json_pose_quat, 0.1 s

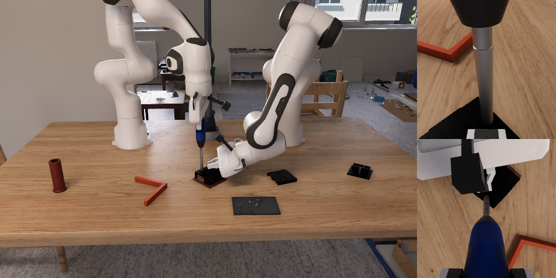R 409 -43 222, -3 3 -100, 98 -18 -3, 35. L 405 -8 56, 0 -95 -32, -100 0 -1, 0. Camera 1541 -49 631, -92 3 -38, 3 100 0
{"right": {"position": [0.409, -0.043, 0.222], "rotation": [0.018, -0.767, -0.642, 0.001], "gripper": 0.035}, "left": {"position": [0.405, -0.008, 0.056], "rotation": [0.411, 0.573, -0.576, 0.413], "gripper": 0.000}}

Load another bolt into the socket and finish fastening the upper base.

{"right": {"position": [0.409, -0.044, 0.241], "rotation": [0.019, -0.767, -0.642, 0.004], "gripper": 0.000}, "left": {"position": [0.404, -0.007, 0.053], "rotation": [0.409, 0.575, -0.577, 0.411]}}
